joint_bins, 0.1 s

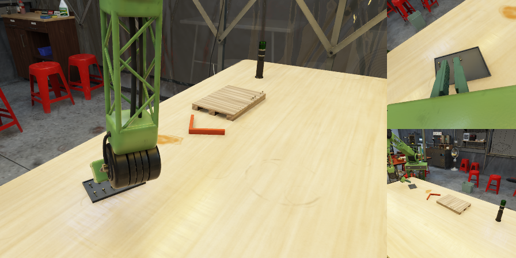R joints 18 56 129 56 53 -5, 575 7 63, -27 79 -55, 95 32 0, 12. Torso joints 688. Base. Camera 645 -668 506, 20 87 -45, 97 -23 0

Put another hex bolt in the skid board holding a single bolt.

128 130 127 129 127 127 29 128 128 128 128
